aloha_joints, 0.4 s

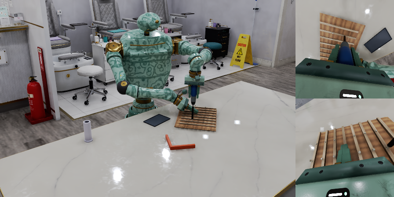R joints 65 2 -83 76 -159 31 20, 542 200 31, 43 76 -48, 87 -49 0, 0. L joints 103 18 -85 61 126 -115 52, 634 132 182, 1 -1 -100, -48 -87 0, 34. Torso joints 240. Base. Camera 2095 -575 816, -89 26 -38, 28 96 0
[1.802, 0.308, -1.486, 1.059, 2.207, -2.015, 0.914, 0.31, 1.140, 0.039, -1.457, 1.327, -2.781, 0.542, 0.350, 0.00, 0.240, 0.000, 0.000, 0.000]

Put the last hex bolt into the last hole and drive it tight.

[1.782, 0.307, -1.485, 1.055, 2.183, -1.995, 0.899, 0.00, 1.143, 0.032, -1.471, 1.306, -2.763, 0.546, 0.344, 0.00, 0.239, 0.000, 0.000, 0.000]
